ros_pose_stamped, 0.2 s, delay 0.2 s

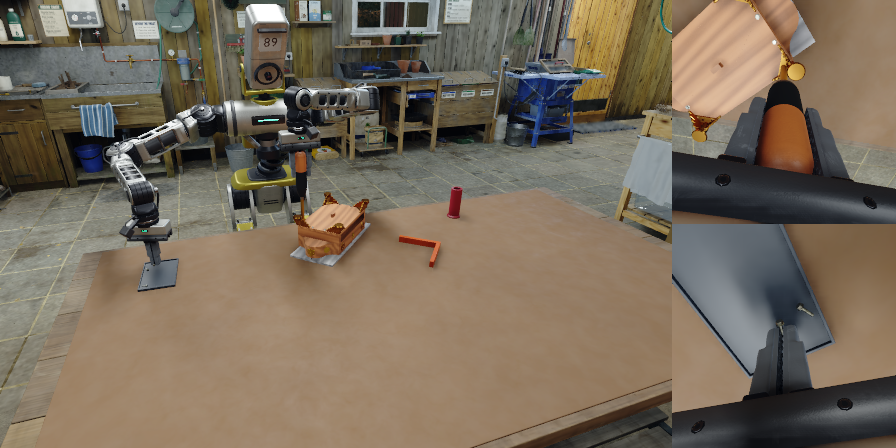R 461 -403 788, 1 0 -100, -27 -96 0, 2. L 468 36 1013, 0 0 -100, 0 -100 0, 33. Base. Camera 1610 -195 1407, -86 25 -44, 29 96 0
right_pose: {position: {x: 0.4612, y: -0.4031, z: 0.7877}, orientation: {x: 0.991, y: -0.134, z: 0.003, w: 0.000}}
right_gripper: {position: 0.0018}
left_pose: {position: {x: 0.4685, y: 0.0365, z: 1.0130}, orientation: {x: 1.000, y: 0.001, z: 0.002, w: 0.001}}
left_gripper: {position: 0.0332}
base: {forward: 0.0000, left: 0.0000, turn_left: 0.000}

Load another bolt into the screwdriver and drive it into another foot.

right_pose: {position: {x: 0.4617, y: -0.4030, z: 0.7873}, orientation: {x: 0.991, y: -0.134, z: 0.003, w: 0.001}}
right_gripper: {position: 0.0000}
left_pose: {position: {x: 0.4689, y: 0.0365, z: 1.0057}, orientation: {x: 1.000, y: 0.000, z: 0.001, w: 0.001}}
left_gripper: {position: 0.0004}
base: {forward: 0.0001, left: 0.0000, turn_left: 0.000}
